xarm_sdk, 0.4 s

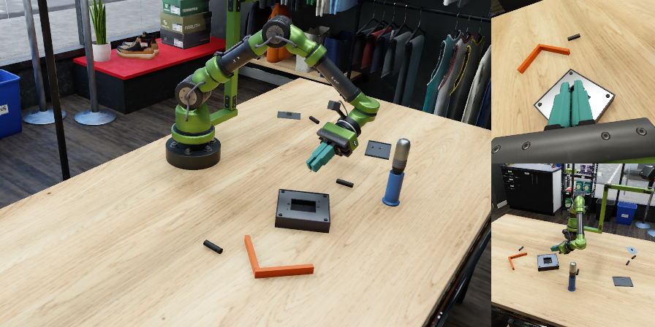R 420 -9 133, -18 -85 -50, -98 22 -2, 6. Camera 931 -1024 732, -51 72 -48, 80 60 5
arm.set_servo_cartesian([420.4, -8.5, 133.2, -178.1, -60.1, -104.4])
arm.set_gripper_position(55)

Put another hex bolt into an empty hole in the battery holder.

arm.set_servo_cartesian([424.9, -18.1, 150.3, -178.8, -49.3, -129.0])
arm.set_gripper_position(1)
